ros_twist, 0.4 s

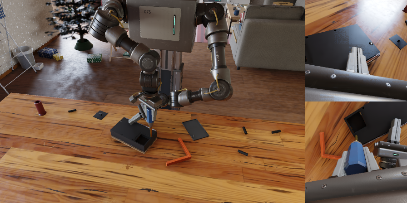R 490 48 198, 0 0 -100, -53 -85 0, 34. L 431 -83 73, 50 -72 -49, -82 -57 0, 1. Base. Camera 1225 274 892, -75 -22 -62, -27 96 -2

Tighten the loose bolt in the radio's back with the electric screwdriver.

right_twist: {linear: {x: 0.001, y: 0.000, z: 0.048}, angular: {x: 0.00, y: 0.00, z: 0.00}}
right_gripper: {position: 0.000}
left_twist: {linear: {x: 0.000, y: 0.000, z: 0.000}, angular: {x: 0.00, y: 0.00, z: 0.00}}
left_gripper: {position: 0.005}
cmd_vel: {linear: {x: 0.000, y: 0.000}, angular: {z: 0.000}}
